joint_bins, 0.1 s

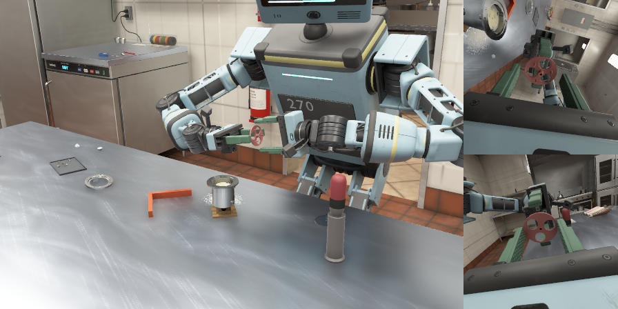R joints 79 47 -71 113 -6 31 -109, 431 -12 227, -1 98 20, 100 2 -1, 55. L joints 93 51 -74 120 130 -29 33, 431 18 233, 0 -98 -20, 1 -20 98, 68. Torso joints 381. Base. Camera 1447 718 630, -74 -58 -34, -61 79 -3

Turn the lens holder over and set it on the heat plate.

132 130 125 129 126 126 131 119 128 133 131 129 131 123 128 158 128 128 128 128
